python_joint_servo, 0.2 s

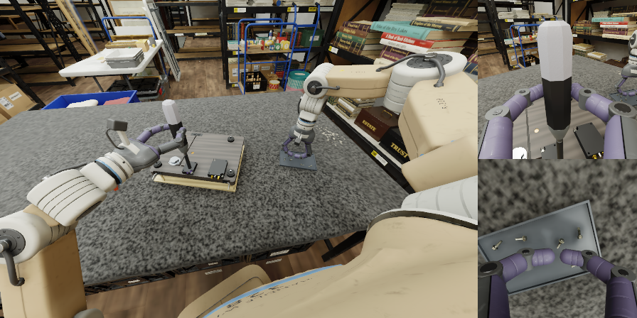R joints 110 57 -121 79 -74 17 83, 404 -472 780, -3 8 -100, 87 48 1, 5, tips 0 -11 130, 0 11 131. L joints 34 -9 -14 110 -56 -41 131, 488 -66 1009, 57 -81 -8, -82 -58 1, 25, tips 0 21 145, 0 -21 146. Torso joints 384. Base. Head -29 46. Camera 105 -42 1254, 61 -34 -72, -49 -87 0
right.servo_j([1.919, 0.989, -2.120, 1.385, -1.291, 0.292, 1.447])
right.gripper.move(0.005)
right.move_thumb(0.000, -0.011, 0.130)
right.move_index(0.000, 0.011, 0.131)
left.servo_j([0.589, -0.149, -0.241, 1.922, -0.977, -0.720, 2.283])
left.gripper.move(0.025)
left.move_thumb(0.000, 0.021, 0.145)
left.move_index(0.000, -0.021, 0.146)
torso.move(0.384)
base.move(0.000, 0.000, 0.000)
head.move(-0.513, 0.796)

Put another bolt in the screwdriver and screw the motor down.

right.servo_j([1.885, 0.986, -2.113, 1.379, -1.265, 0.281, 1.469])
right.move_index(0.000, 0.010, 0.130)
left.servo_j([0.590, -0.149, -0.241, 1.923, -0.978, -0.720, 2.285])
left.gripper.move(0.010)
left.move_thumb(0.000, -0.009, 0.131)
left.move_index(0.000, 0.023, 0.120)
